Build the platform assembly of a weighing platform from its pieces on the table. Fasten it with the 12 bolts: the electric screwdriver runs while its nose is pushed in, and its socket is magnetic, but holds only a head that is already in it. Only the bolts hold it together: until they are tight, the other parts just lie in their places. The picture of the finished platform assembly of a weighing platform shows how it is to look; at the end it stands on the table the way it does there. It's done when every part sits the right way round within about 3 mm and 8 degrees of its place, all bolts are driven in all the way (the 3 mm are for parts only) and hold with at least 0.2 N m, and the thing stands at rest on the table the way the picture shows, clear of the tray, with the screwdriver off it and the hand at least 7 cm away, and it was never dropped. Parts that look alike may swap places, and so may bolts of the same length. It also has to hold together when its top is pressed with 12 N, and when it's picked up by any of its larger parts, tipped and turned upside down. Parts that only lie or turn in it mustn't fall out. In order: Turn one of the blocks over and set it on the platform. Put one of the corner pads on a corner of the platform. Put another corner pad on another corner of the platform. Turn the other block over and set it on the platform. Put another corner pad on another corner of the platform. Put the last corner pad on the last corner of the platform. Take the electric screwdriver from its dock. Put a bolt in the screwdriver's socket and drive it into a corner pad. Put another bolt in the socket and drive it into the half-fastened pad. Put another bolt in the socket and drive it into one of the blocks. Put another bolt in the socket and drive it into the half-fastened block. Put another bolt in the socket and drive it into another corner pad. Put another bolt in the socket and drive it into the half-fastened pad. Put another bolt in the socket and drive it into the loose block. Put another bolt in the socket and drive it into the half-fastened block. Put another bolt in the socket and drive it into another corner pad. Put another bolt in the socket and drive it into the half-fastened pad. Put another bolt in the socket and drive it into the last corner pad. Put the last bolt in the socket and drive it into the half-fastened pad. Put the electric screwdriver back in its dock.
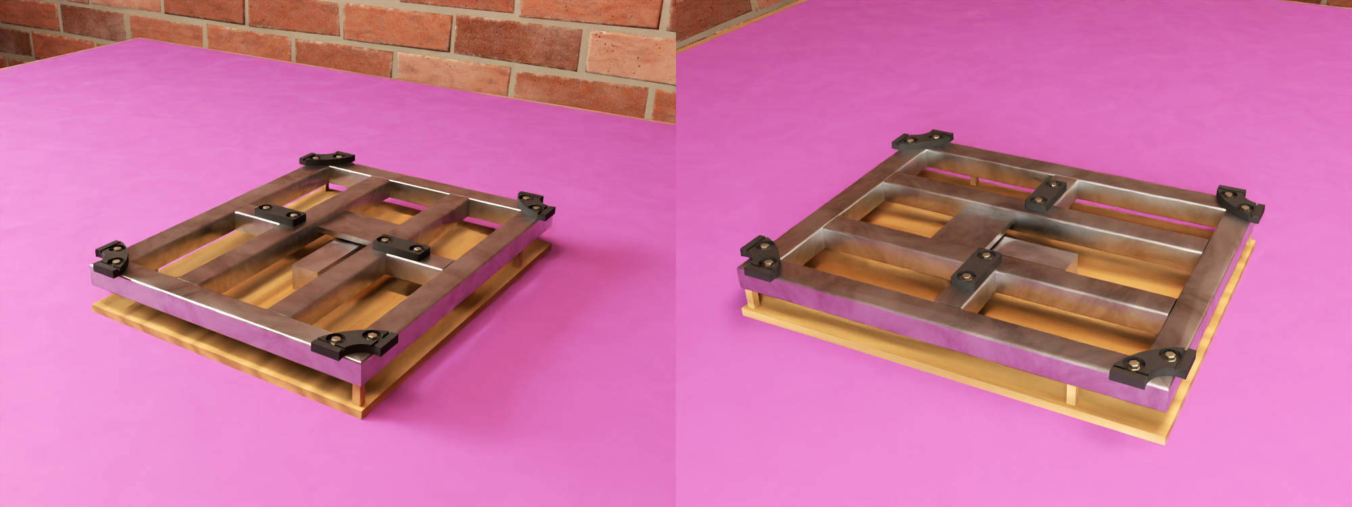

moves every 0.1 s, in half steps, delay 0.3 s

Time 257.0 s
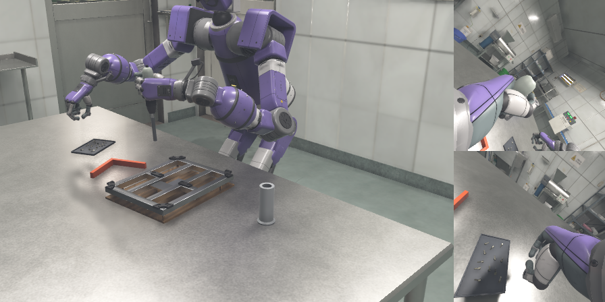C521 R366636695500600500431500428001t517535606i518559608m506543574r490540566e412608779 L437582623438499578578500562000t535436603i520462567m505463566r490466562e542622633

hold
hold
hold
hold
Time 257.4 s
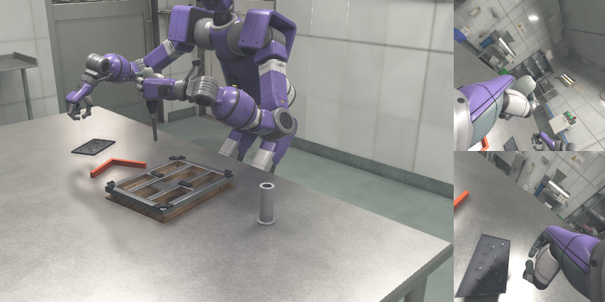C521 R366636695500600500431500428001t517535606i518559608m506543574r490540566e412608779 L437582623438499578578500562000t535436603i520462567m506463567r490466562e542622633

hold
Li501491490
hold
hold
Lm500490492
Li502491491r500491489
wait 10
Li501490491
Lm500489493r499491490
hold
hold
hold
